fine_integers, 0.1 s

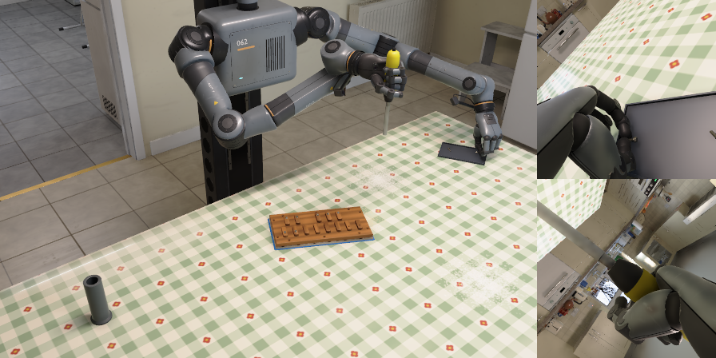R 635 90 386, 93 -36 -1, 36 93 -1, 0, tips 38 58 105, 24 37 71, 6 36 70, -12 33 64. L 556 577 7, 0 0 -100, -94 34 0, 0, tips 18 -40 106, 25 -53 107, 6 -44 68, -13 -41 61. Base. Camera 1553 -823 950, -72 43 -55, 52 86 -2
63537,9007,38561,2814,15684,-2951,0,3786,5785,10507,2403,3660,7056,560,3566,6982,-1247,3253,6360,55636,57669,690,18071,-25684,18,0,1773,-3989,10607,2452,-5311,10732,560,-4397,6839,-1333,-4133,6055,0,0,0

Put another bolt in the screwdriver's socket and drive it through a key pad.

63479,8997,38638,2848,15728,-2953,0,3701,6165,10322,2203,4460,5656,860,4566,5682,-1147,4349,5446,55599,57601,1761,18065,-25701,31,0,1773,-4189,10607,2454,-5120,10716,560,-4397,6852,-1326,-4141,6019,2,1,3
